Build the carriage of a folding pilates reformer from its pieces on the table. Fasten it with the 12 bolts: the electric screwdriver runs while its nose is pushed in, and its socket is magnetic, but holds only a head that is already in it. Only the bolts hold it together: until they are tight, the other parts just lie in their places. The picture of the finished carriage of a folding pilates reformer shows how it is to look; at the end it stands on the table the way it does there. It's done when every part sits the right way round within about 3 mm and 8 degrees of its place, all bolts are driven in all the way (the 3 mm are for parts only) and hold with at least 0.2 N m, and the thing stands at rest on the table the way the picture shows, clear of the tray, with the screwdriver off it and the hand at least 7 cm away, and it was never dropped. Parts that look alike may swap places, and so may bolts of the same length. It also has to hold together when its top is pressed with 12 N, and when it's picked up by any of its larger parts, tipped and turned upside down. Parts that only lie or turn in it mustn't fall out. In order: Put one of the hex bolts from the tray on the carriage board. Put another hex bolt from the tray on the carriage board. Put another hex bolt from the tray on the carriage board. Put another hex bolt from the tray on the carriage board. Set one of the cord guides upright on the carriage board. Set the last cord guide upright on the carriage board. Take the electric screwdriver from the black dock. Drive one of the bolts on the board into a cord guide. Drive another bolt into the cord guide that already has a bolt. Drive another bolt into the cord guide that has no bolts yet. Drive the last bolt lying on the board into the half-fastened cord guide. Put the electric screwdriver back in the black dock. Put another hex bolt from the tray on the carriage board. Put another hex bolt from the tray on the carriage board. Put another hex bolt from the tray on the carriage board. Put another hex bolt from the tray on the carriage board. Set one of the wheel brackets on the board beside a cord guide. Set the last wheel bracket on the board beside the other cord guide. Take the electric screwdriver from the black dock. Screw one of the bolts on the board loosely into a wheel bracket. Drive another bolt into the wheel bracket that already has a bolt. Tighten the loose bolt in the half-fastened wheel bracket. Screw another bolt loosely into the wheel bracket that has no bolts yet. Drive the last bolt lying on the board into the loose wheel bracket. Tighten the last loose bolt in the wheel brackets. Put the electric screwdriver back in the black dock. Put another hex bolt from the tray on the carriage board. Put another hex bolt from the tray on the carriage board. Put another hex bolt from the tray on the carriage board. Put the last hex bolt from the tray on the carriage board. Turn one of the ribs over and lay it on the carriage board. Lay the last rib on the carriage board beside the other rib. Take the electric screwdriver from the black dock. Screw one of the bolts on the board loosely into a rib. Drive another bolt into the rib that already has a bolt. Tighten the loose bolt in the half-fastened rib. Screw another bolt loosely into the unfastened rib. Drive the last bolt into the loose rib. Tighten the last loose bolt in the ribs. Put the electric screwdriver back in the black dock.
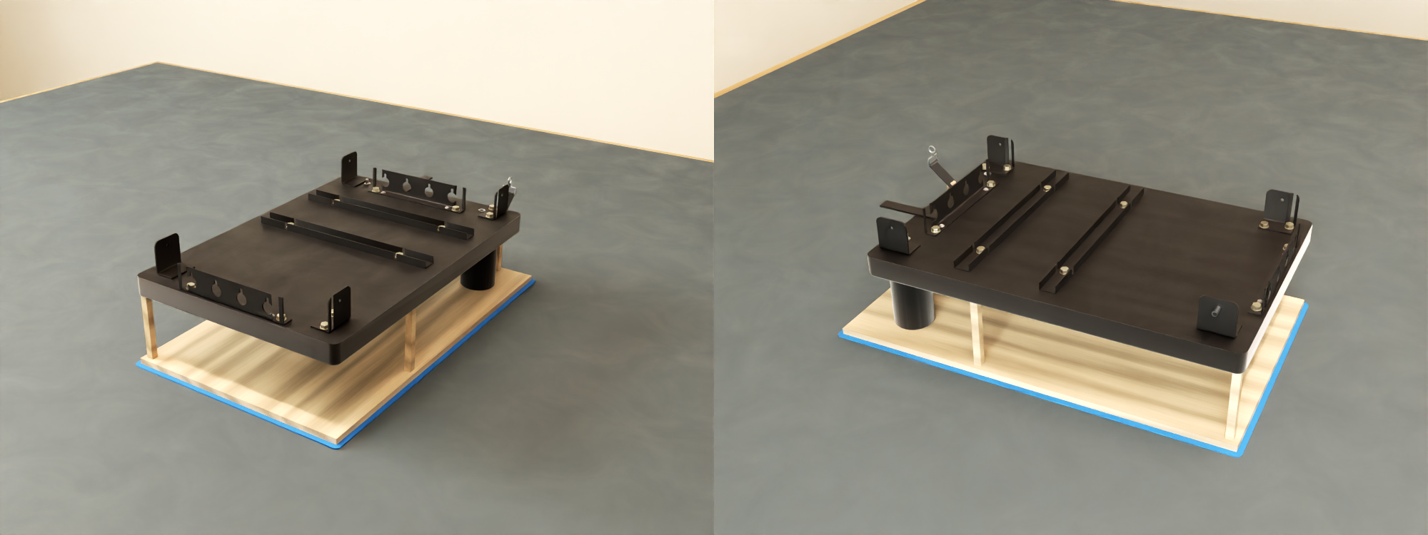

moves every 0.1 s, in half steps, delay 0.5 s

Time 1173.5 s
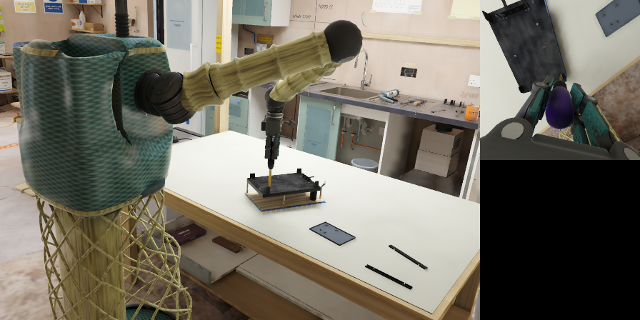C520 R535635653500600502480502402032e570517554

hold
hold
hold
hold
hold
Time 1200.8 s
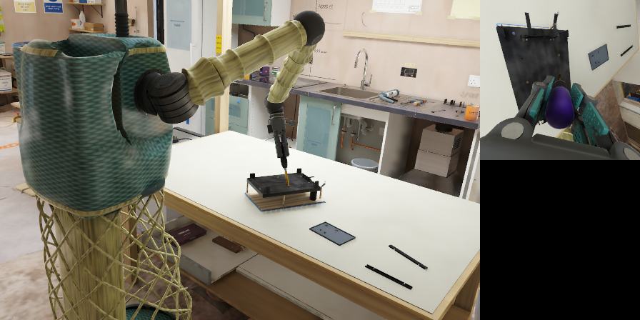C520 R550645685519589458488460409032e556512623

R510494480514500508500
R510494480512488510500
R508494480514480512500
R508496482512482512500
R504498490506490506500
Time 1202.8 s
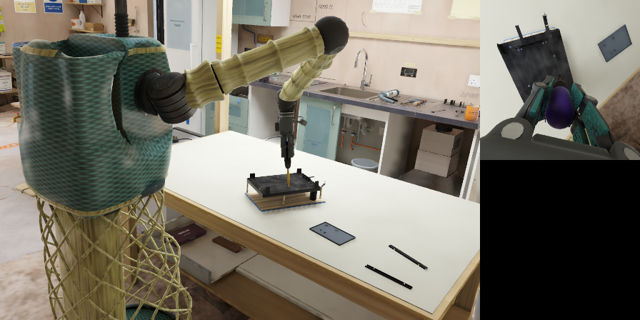C520 R554641675508598483479485403032e569516588

R512480484510500506500
R516482474516500508500
R522486470520500508500
R520490476518500508500
R512494484512500506500
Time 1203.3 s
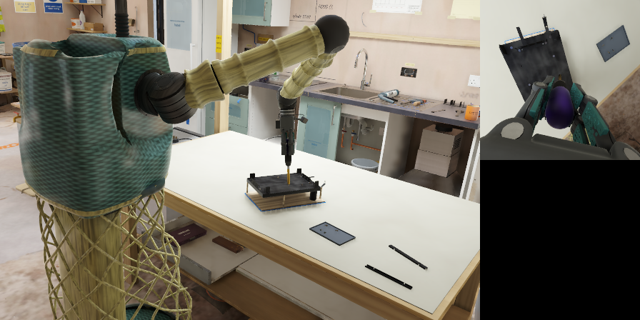C520 R555638675508599485479487403032e569514584

R506496492
hold
R498498500500500500500
hold
hold
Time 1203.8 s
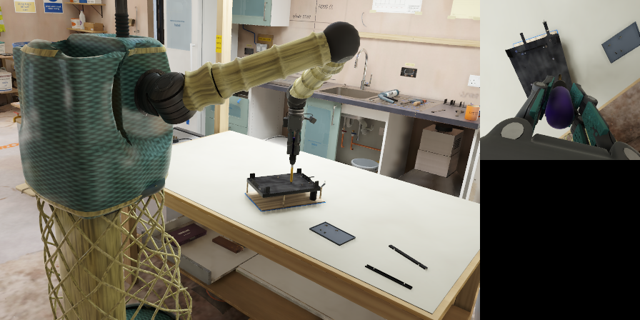C520 R559635668501600500480500402032e571519563

hold
hold
hold
hold
hold
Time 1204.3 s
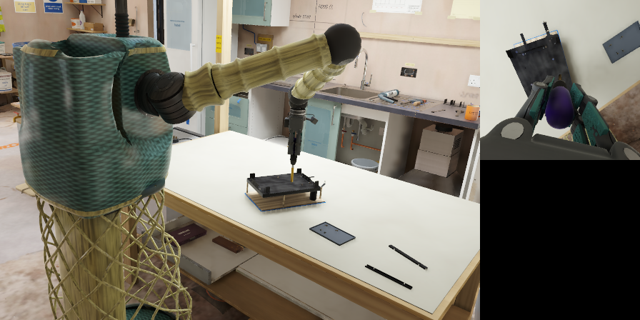C520 R560635667501600501480501402032e571520562

hold
hold
hold
hold
hold
hold
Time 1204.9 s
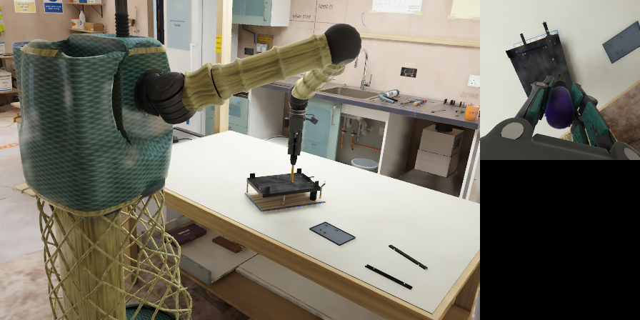C520 R560635668501600501480501402032e571520562

R496496500500502500500
R492496498500506500500
R484498492500514500500
R474498486500526500500
R464496482500534500500
R458494481500542500500
R452494477500546500500
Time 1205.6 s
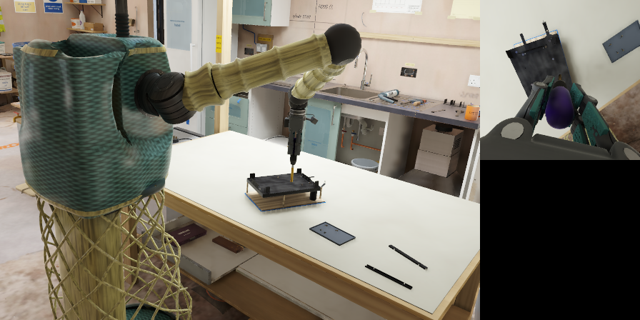C520 R559635667501600501478501403032e571520562

R450494473500548500500
R452492473500548502500
R452492475498548502500
R452494479498548500500
R454496481500546500500
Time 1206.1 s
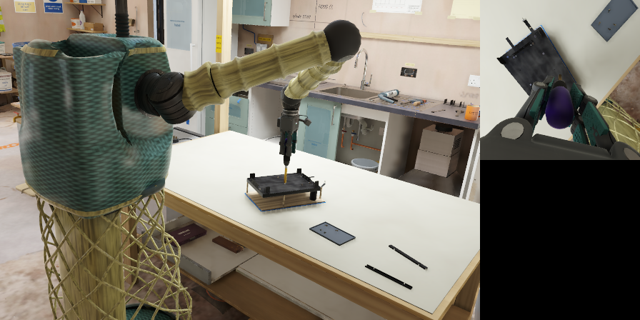C520 R549634662501600501446501416032e570516560

R456498481500542500500
R464498480500536500500
R474500486500526502500
R484502494500516502500
R492500500500508500500
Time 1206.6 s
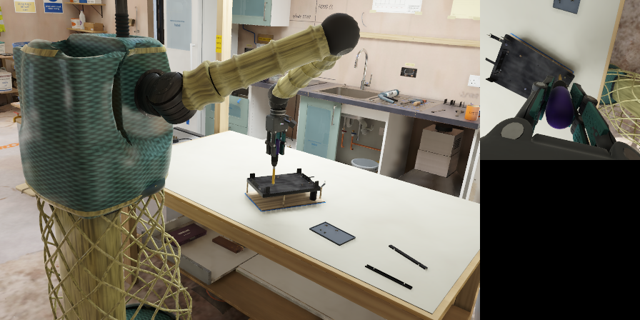C520 R536633656501600501414501448032e568512558

hold
R498498500
hold
hold
hold
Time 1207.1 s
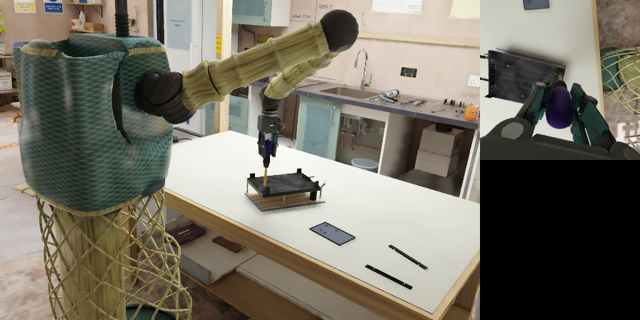C520 R530634653500600501405501468032e567510559

hold
hold
hold
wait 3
R498500500
R498506500
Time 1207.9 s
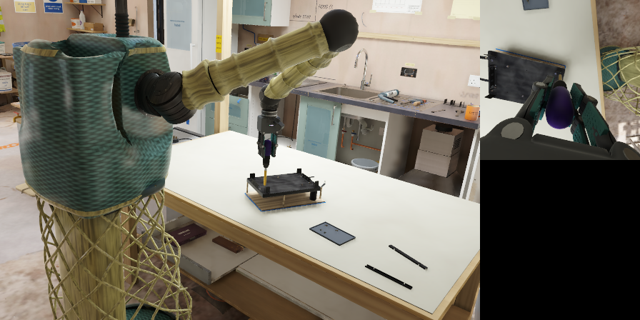C520 R530634653501600501405501468032e567510559

R500512500
R500518500
R500518498
R498512498
R498504500
R498500500
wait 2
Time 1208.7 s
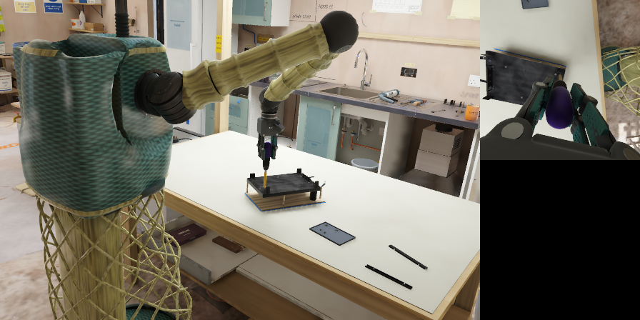C520 R530638653500600501405501468032e568512561

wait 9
R500500500
hold
R498500500
R498500500
hold
hold
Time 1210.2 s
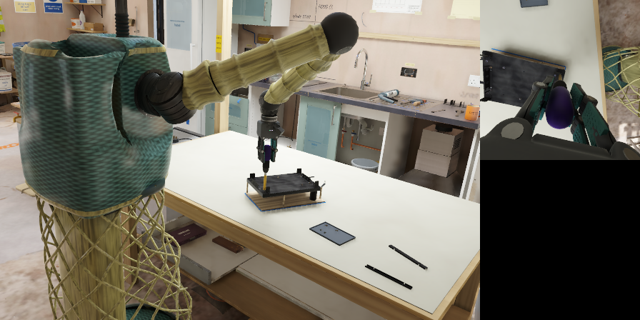C520 R530639653501600501405501468032e568512561

R500500498
hold
R500500498
R498500498
R498500498
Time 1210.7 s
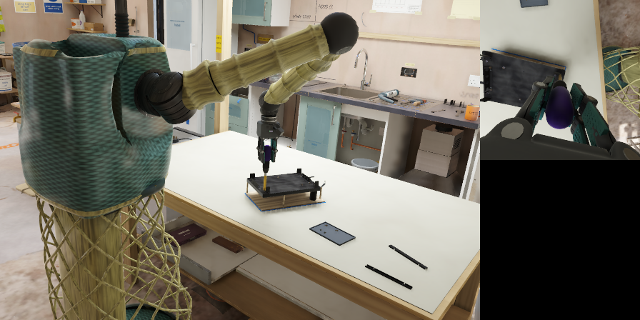C520 R530639653501600501405501468032e568512562

hold
hold
R500498502
hold
R498498502
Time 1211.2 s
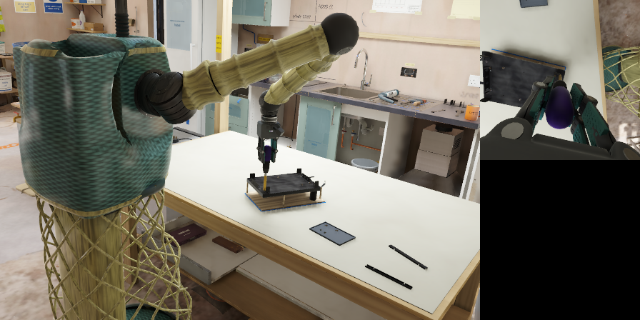C520 R530639652501600501405501468032e568513561

hold
hold
hold
Re480460524
hold
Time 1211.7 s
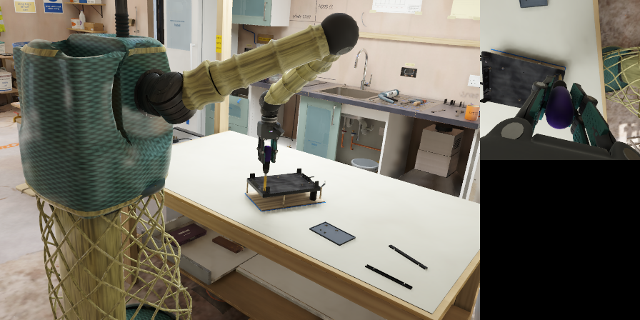C520 R530640652501600501405501468032e568513561

hold
hold
hold
R500500500
R498500502
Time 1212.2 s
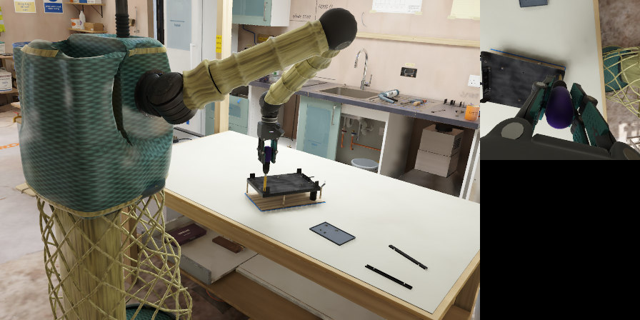C520 R530640652500600501405501468032e566508564

R498500500
R498500500
hold
R500500500
hold
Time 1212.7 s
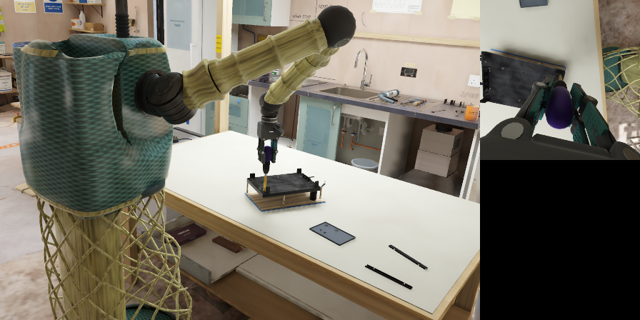C520 R530640652500600501405501468032e566508564

hold
hold
Re494488510
hold
R498498500500500498500
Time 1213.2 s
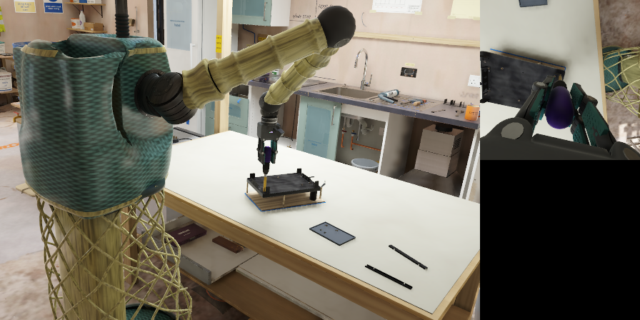C520 R530640652500600501405501468032e566508565

R498498500
hold
hold
hold
hold
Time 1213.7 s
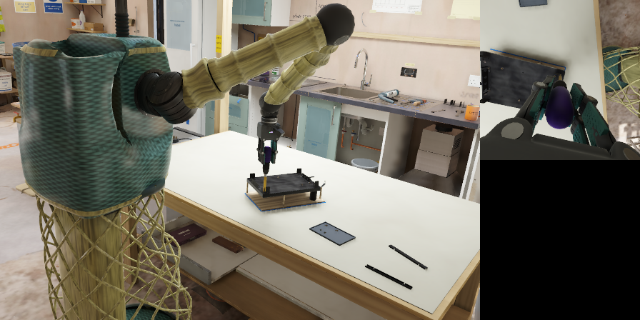C520 R530640652501600501405501468032e566506566

hold
hold
hold
hold
hold
